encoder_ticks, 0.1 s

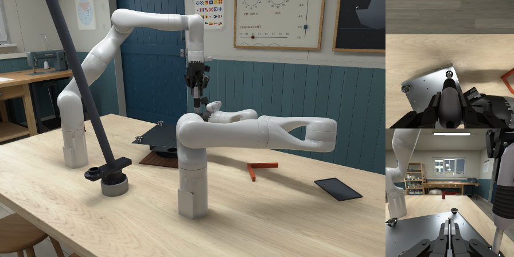R joints -45 97 -79 119 6 14 97, 430 -22 188, 0 100 -9, 100 0 0, 2. L joints 23 40 -30 56 19 88 -48, 517 -8 289, 0 0 -100, 0 -100 0, 31. Camera -679 -907 599, 75 58 -31, 61 -79 -2
1539,3147,1152,3402,2114,2211,3151,2,2313,2507,1708,2687,2262,3044,1504,31

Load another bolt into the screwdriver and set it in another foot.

1539,3147,1152,3402,2114,2211,3151,1,2312,2507,1708,2697,2263,3034,1502,21
